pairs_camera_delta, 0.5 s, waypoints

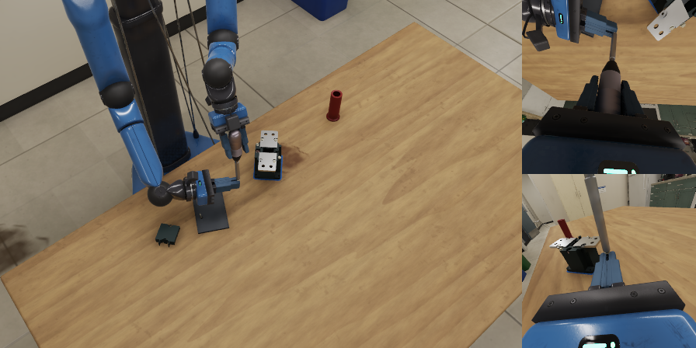R -77 27 1537, 96 -14 23, 25 79 -57, 3. L -66 -65 1401, 20 86 47, 91 -34 23, 39. Base. Camera 1359, -1 -58 -81

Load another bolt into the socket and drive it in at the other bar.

R: position x=+0 y=+0 z=+0 rotation rx=+0.0 ry=+0.1 rz=+0.0 grip=-3 | L: position x=+0 y=+2 z=+3 rotation rx=+0.0 ry=-0.1 rz=+0.1 grip=-38
